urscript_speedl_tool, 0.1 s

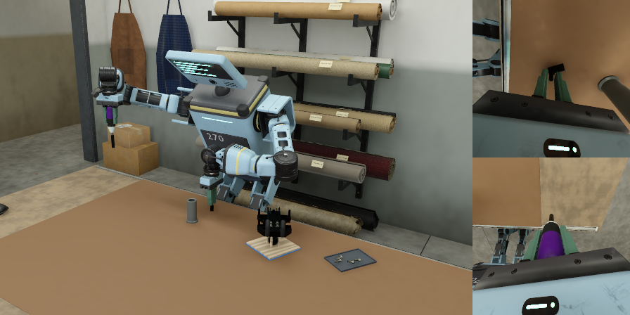R -561 511 2055, 0 100 -2, -95 0 31, 34. L -91 789 1796, 0 100 0, -48 0 -88, 14. Base. Camera 822, 0 31 95, 100 -2 0

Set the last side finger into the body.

speedl(in_tool([0.000, 0.000, 0.000, 0.00, 0.00, 0.00]), a=5) # right
rq_move(254) # right
speedl(in_tool([0.000, 0.000, 0.004, 0.00, 0.00, 0.00]), a=5) # left
rq_move(221) # left
set_base([0.000, 0.000, 0.00])
